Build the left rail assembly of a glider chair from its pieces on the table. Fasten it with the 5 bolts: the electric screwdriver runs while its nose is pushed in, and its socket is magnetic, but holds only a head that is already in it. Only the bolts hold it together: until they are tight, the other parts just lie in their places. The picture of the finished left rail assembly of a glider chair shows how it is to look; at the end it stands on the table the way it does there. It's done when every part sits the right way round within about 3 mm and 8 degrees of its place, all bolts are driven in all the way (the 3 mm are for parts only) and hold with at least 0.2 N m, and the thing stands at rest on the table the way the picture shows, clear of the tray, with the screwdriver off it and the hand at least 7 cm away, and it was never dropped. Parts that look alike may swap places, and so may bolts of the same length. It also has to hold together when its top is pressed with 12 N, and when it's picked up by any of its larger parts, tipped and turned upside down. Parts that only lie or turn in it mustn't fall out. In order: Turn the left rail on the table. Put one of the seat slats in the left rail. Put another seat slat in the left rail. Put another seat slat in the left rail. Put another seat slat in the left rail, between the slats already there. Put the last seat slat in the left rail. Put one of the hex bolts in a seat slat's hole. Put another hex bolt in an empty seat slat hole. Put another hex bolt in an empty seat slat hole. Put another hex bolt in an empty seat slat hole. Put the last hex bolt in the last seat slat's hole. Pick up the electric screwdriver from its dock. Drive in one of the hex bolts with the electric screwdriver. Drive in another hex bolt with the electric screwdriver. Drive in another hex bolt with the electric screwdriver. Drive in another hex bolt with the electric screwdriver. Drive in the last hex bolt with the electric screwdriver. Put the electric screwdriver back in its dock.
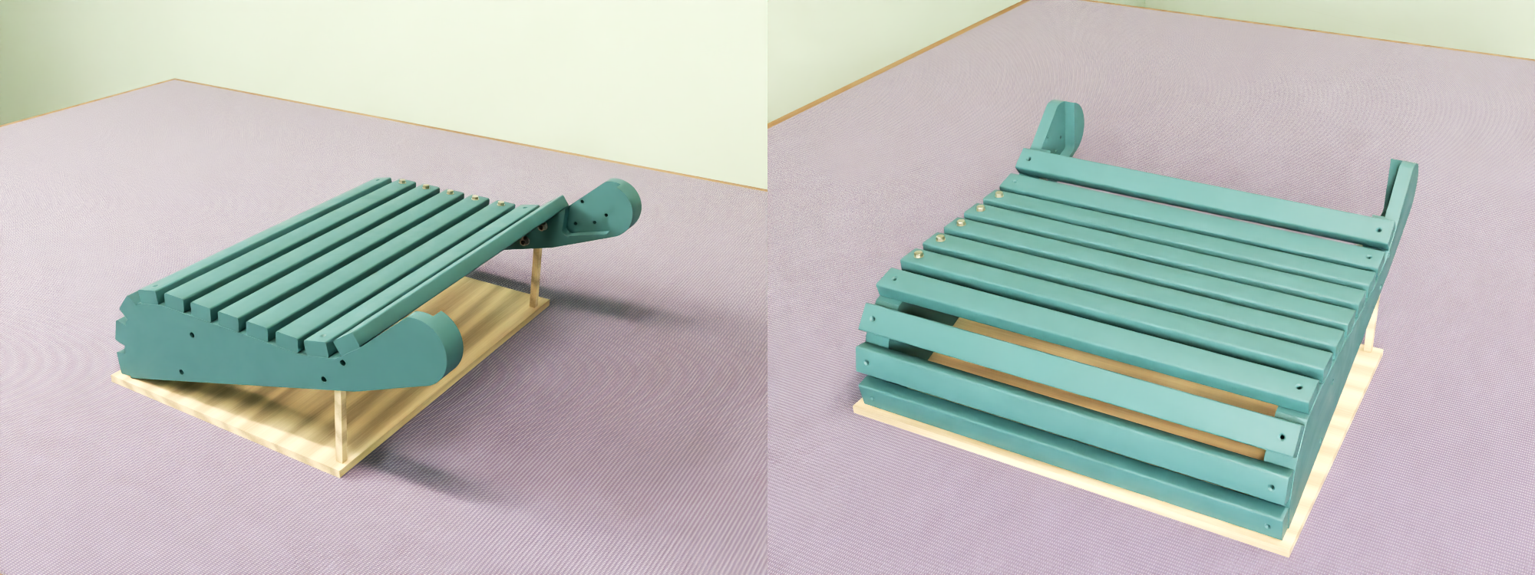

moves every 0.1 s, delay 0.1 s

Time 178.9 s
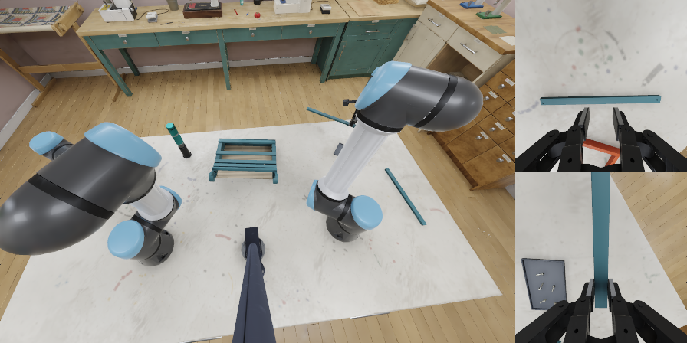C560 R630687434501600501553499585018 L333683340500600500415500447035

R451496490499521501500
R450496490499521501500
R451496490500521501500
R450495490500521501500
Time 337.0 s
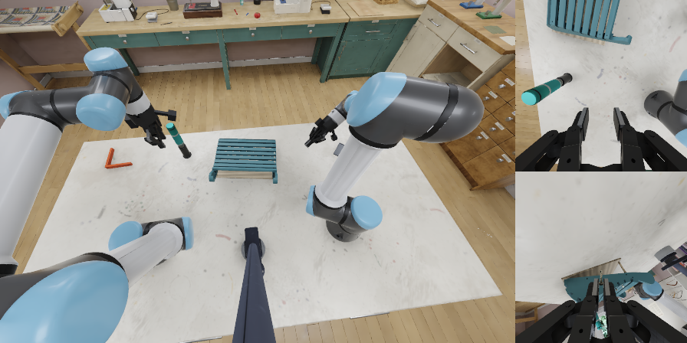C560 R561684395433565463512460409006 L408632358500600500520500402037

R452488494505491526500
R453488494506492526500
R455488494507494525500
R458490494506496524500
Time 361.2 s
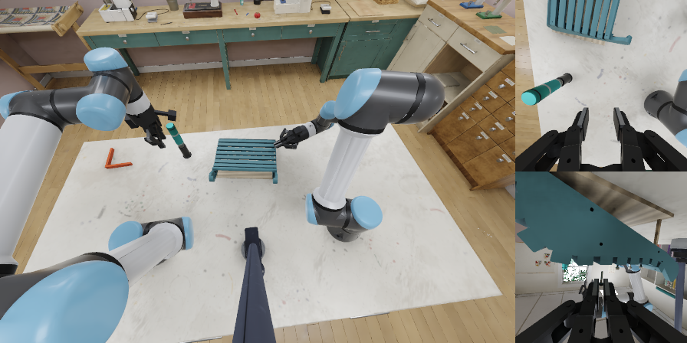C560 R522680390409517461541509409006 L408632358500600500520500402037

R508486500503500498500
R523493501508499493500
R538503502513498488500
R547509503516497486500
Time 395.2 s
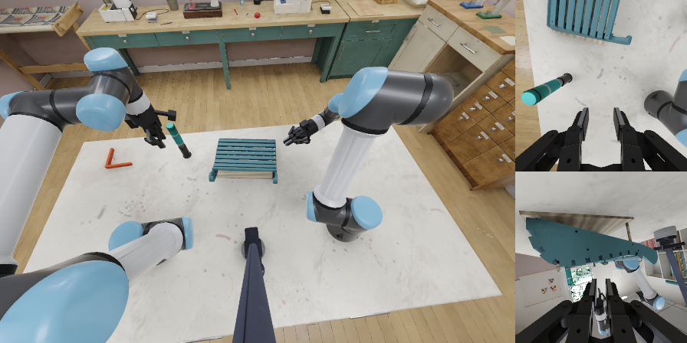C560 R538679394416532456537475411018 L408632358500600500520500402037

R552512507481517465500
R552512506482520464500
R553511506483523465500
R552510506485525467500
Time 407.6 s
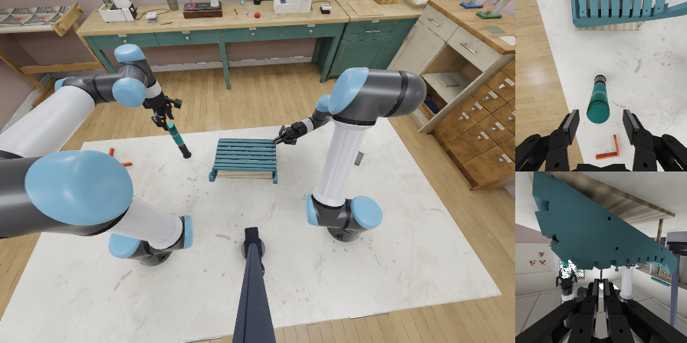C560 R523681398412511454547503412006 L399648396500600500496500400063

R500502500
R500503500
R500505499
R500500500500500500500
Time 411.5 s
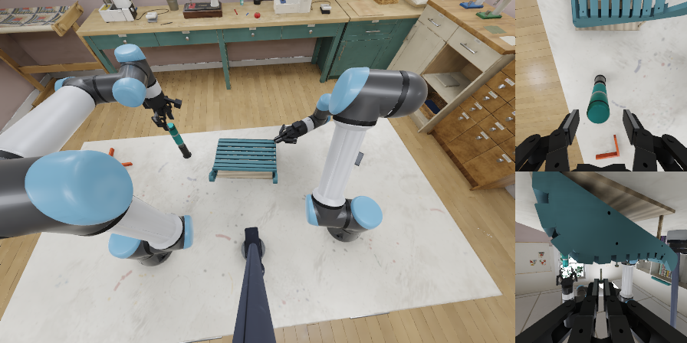C560 R523680398412511454546503411006 L399648396500600500496500400063

hold
R500501500
R499501500
R499502499
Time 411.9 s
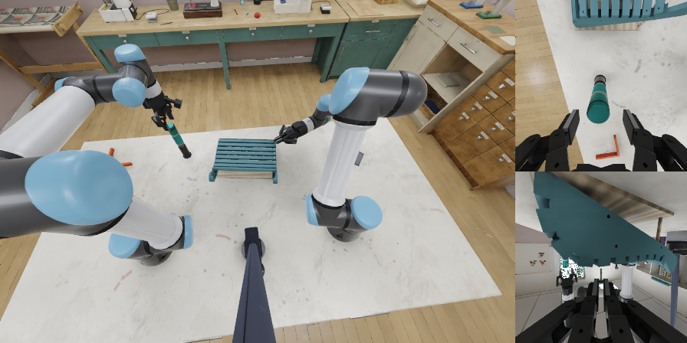C560 R523680398412511454546503412006 L399648396500600500496500400063

hold
R499501500
hold
hold
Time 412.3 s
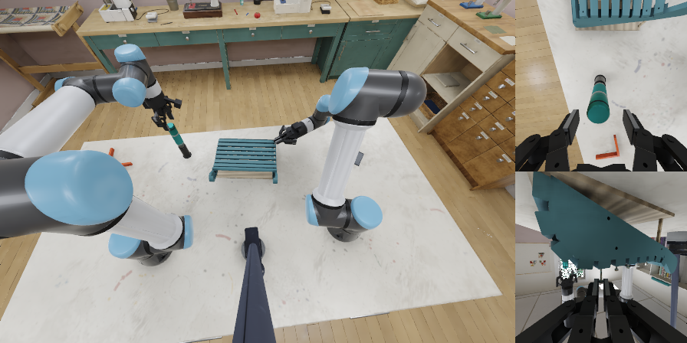C560 R523681398412511454547503412006 L399648396500600500496500400063

R500501500
hold
R500501500
R500501500
R500502500
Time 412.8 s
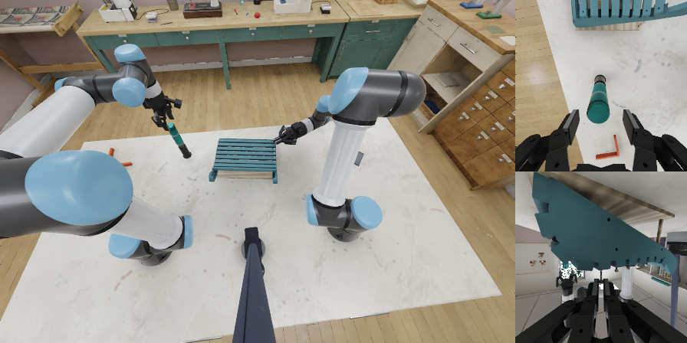C560 R523681398412511454546503412006 L399648396500600500496500400063

R500502500
R500504500
R499505499
R500500500500500500500
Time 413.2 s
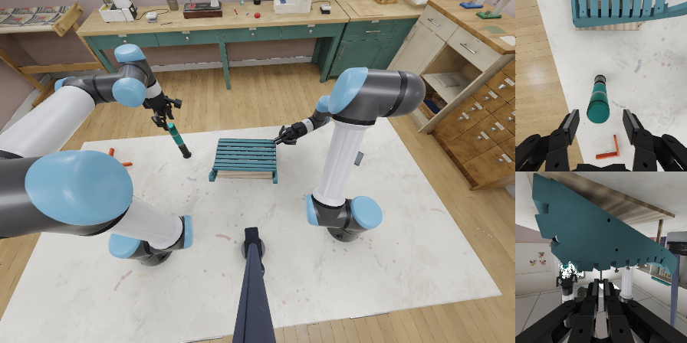C560 R523682398412510454546503411006 L399648396500600500496500400063

hold
hold
hold
hold
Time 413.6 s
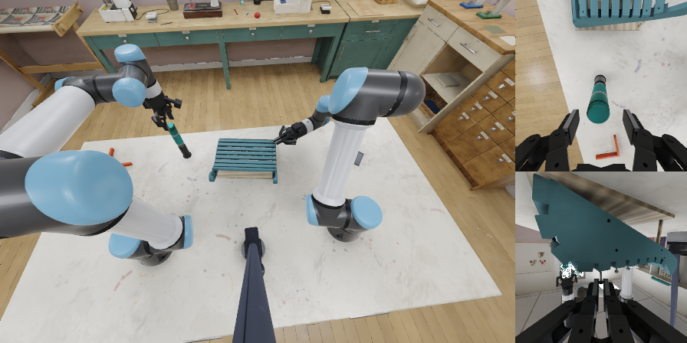C560 R523682398412510454546503411006 L399648396500600500496500400063

hold
R500499500
R500498500
hold
R499499499
R498500499
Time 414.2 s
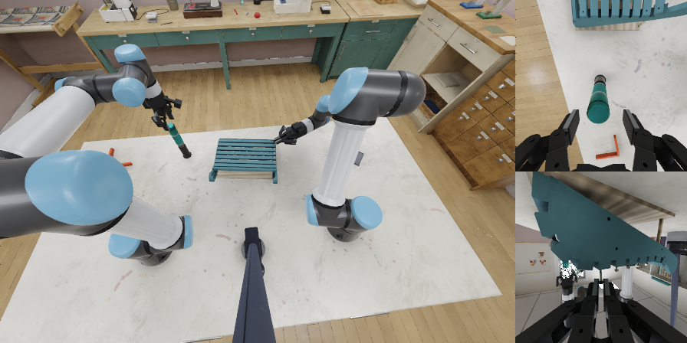C560 R523681397412510454546503411006 L399648396500600500496500400063

hold
R500501500
hold
R500502500
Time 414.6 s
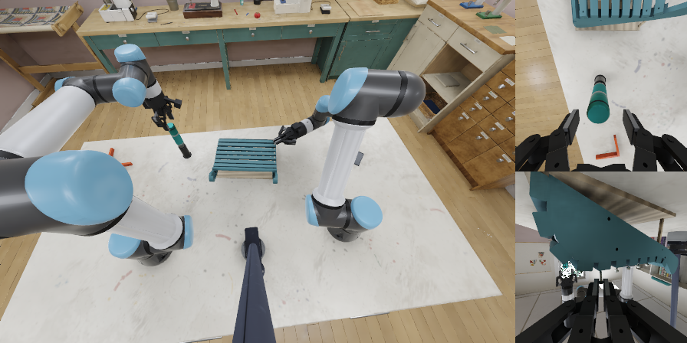C560 R522681397412510454546503411006 L399648396500600500496500400063

R500502500
R500502500
R500502500
R500503500
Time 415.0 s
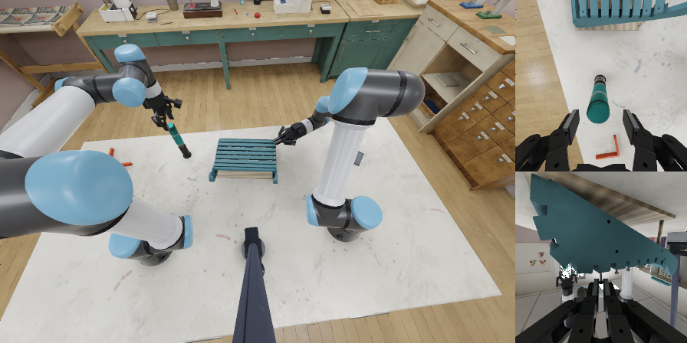C560 R522682397412510454546503411006 L399648396500600500496500400063

R500503500
R499502499
hold
R499501500
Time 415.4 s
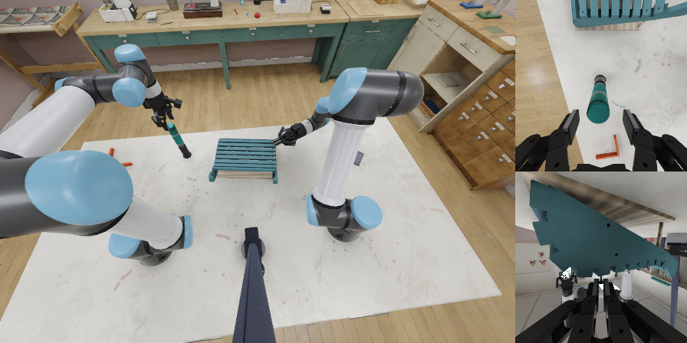C560 R522683397412510454546503411006 L399648396500600500496500400063

R499502500
R499503500
hold
R499502500
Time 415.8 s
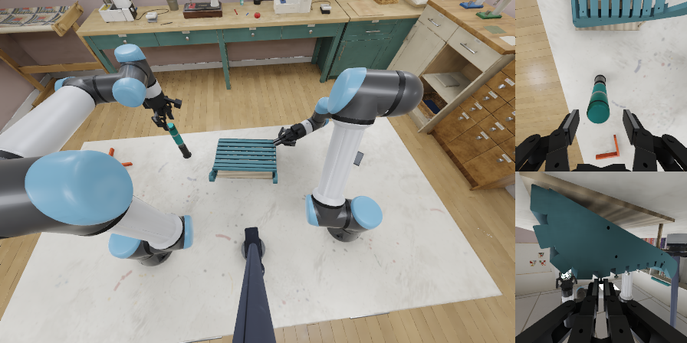C560 R522684397412510454547503412006 L399648396500600500496500400063

hold
hold
hold
hold
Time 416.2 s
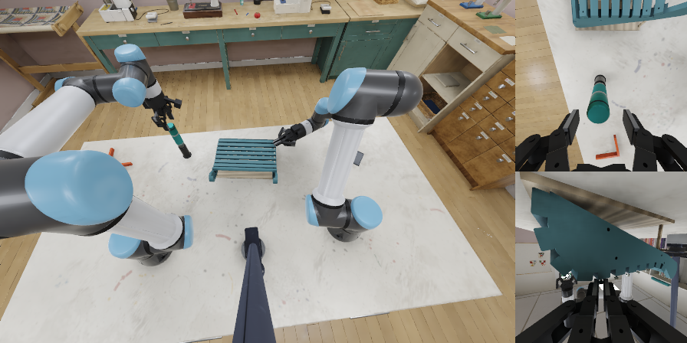C560 R522684397412511454547503412006 L399648396500600500496500400063

hold
hold
hold
hold
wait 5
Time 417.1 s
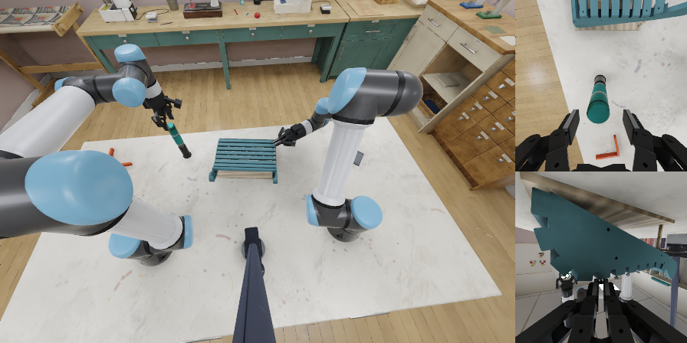C560 R522684397412511454547503412006 L399648396500600500496500400063

hold
hold
hold
hold
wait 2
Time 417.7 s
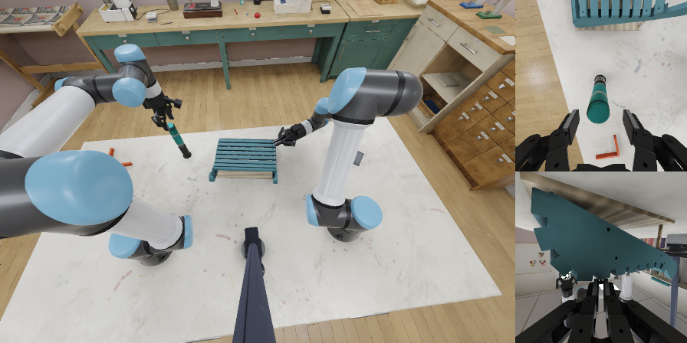C560 R522684397412511454547503412006 L399648396500600500496500400063

hold
hold
hold
hold
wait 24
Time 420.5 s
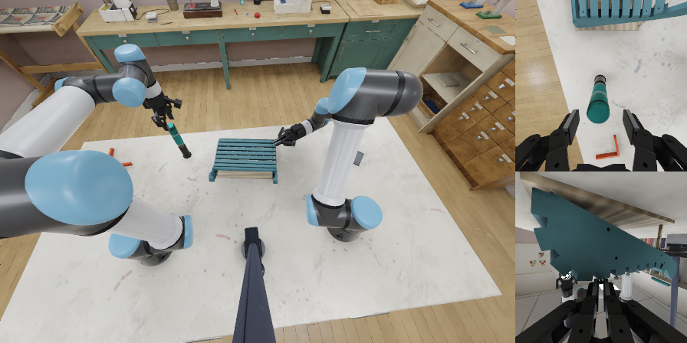C560 R522684397412511454547503412006 L399648396500600500496500400063

hold
hold
hold
hold
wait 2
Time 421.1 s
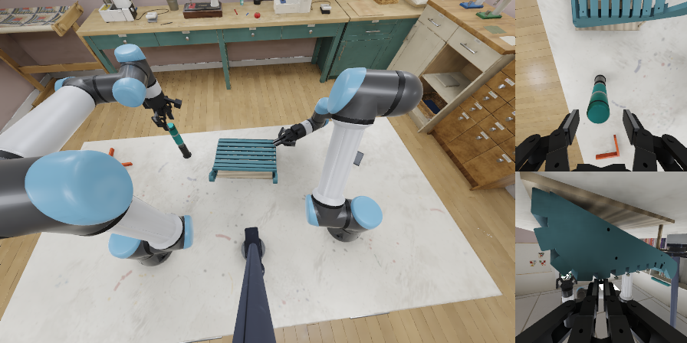C560 R522684397412511454547503412006 L399648396500600500496500400063

hold
hold
hold
hold
hold
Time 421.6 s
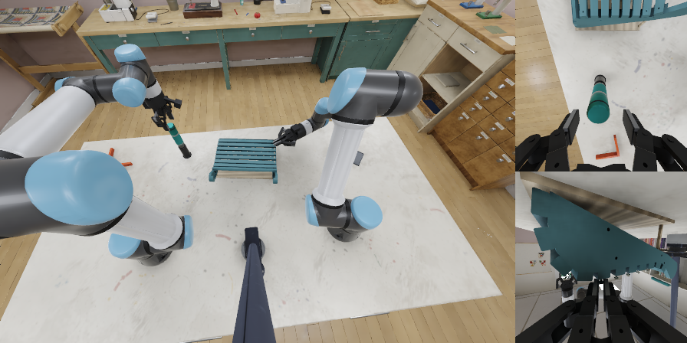C560 R522684397412511454547503412006 L399648396500600500496500400063

hold
hold
hold
hold
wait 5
